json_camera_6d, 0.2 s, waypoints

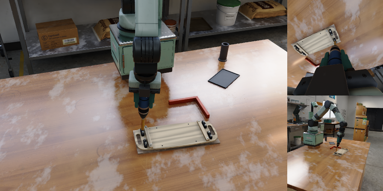R 1 24 964, -3 67 74, -100 -5 0, 36. Camera 1541, 0 -81 -59
{"arm": {"position": [0.001, 0.024, 0.964], "rotation": [-0.038, 0.742, -0.670, -0.999, -0.049, 0.002], "gripper": 0.036}}

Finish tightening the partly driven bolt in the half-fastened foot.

{"arm": {"position": [0.000, 0.012, 0.968], "rotation": [-0.035, 0.642, -0.766, -0.999, -0.033, 0.018], "gripper": 0.027}}
